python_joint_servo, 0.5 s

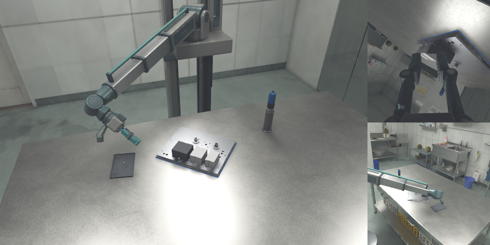R joints 46 79 195 195 52 -91 35, 738 -453 115, 47 64 -61, -84 13 -52, 24. Torso joints 690. Base. Camera 1682 -464 831, -80 19 -57, 25 97 -4
arm.servo_j([0.800, 1.374, 0.195, 0.195, 0.902, -1.580, 0.607])
arm.gripper.move(0.024)
torso.move(0.690)
base.move(0.000, 0.000, 0.000)

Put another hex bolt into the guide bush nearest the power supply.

arm.servo_j([0.856, 1.335, 0.212, 0.211, 0.984, -1.588, 0.951])
arm.gripper.move(0.025)
